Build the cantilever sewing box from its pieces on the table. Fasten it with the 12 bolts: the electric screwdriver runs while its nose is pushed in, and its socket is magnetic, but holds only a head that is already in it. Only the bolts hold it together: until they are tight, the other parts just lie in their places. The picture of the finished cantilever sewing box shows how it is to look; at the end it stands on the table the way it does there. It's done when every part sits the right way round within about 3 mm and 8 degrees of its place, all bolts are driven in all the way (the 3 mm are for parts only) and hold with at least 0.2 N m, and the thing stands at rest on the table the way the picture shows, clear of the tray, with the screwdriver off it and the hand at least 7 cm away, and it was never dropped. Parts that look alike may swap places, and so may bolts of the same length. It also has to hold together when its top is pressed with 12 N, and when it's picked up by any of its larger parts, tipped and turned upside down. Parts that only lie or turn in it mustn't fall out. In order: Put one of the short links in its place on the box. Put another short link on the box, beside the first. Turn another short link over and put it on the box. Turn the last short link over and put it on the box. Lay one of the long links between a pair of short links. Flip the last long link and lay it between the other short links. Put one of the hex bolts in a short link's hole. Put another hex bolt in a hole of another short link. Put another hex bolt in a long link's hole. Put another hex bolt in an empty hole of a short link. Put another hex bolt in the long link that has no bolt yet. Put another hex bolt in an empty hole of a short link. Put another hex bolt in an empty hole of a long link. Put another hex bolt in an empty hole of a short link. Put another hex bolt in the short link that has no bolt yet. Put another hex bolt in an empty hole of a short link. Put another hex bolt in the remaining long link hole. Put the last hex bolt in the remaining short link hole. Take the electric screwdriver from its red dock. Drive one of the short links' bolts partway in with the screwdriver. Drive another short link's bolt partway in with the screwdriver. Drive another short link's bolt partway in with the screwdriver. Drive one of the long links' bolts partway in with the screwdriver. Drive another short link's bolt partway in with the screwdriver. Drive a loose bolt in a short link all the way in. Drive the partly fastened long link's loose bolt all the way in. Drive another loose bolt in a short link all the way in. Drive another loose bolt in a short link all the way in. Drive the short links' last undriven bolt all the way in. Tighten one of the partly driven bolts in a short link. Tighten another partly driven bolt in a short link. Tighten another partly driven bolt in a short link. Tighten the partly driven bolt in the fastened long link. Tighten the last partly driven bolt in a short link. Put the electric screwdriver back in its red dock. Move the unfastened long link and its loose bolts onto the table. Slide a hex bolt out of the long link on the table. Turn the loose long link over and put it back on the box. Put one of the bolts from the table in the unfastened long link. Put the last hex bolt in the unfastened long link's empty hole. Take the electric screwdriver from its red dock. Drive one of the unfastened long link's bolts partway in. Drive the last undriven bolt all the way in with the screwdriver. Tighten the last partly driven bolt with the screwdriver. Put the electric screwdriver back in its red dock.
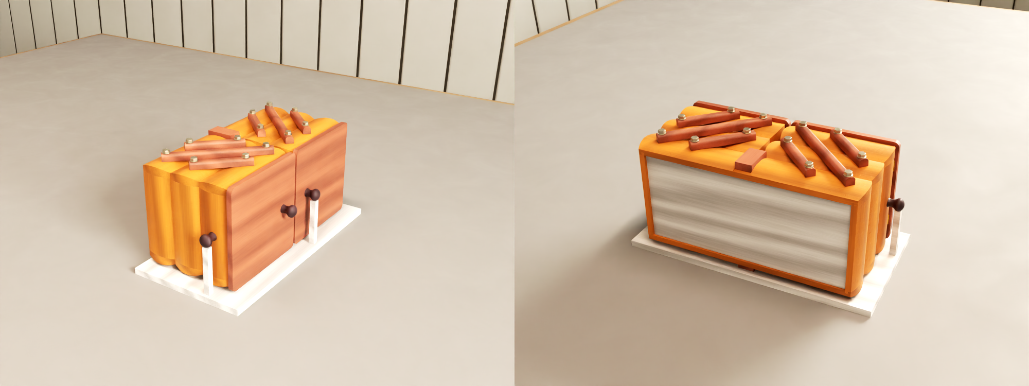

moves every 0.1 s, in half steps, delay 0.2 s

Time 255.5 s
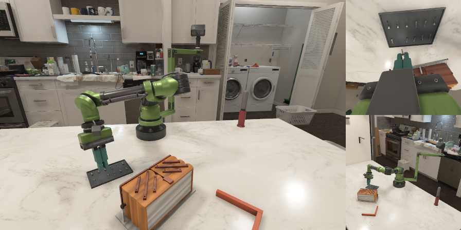C519 R443588370521595476573500568006e504522407

R573434474467486463500
R580444471466486461500
R583450466466486460500
R585458464466486458500e477466517
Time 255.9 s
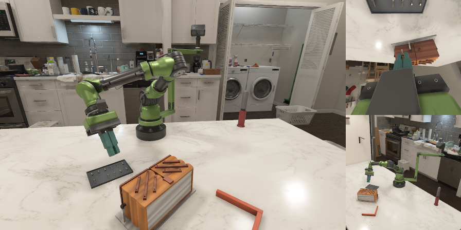C519 R458573365548578459566499575006e501507415

R586468462465484456500
R586478462467484453500
R583488462469486453500
R571500466472486456500e465520466
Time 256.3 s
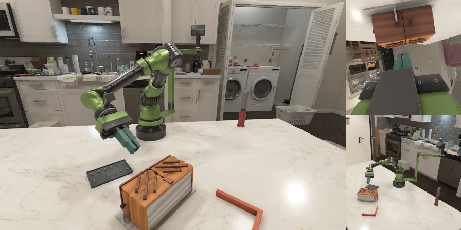C519 R475566357571550450558499582006e497502417

R554512476476488460500
R538518485482490469500
R521520492488494480500
R508518497494496489500
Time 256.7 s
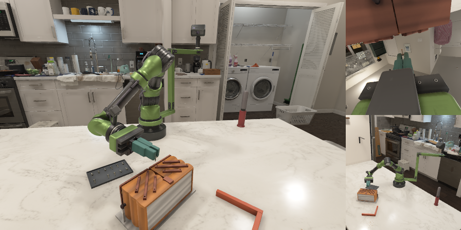C519 R490567351587511452548499588006e487506409

R502512498497498494500
R500506500
hold
hold
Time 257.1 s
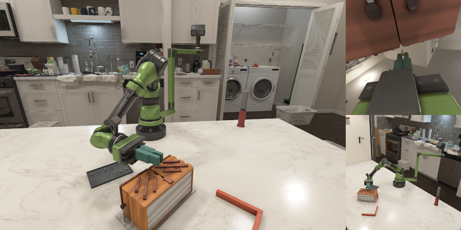C519 R491570350588505453547499588006e483509406

R500502500
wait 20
R497502494
R491504485
R488506478
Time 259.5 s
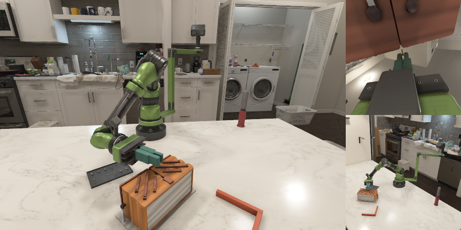C519 R491570350588505453547499588006e483509406

R487508476
R490508481
R494508489
R497508496
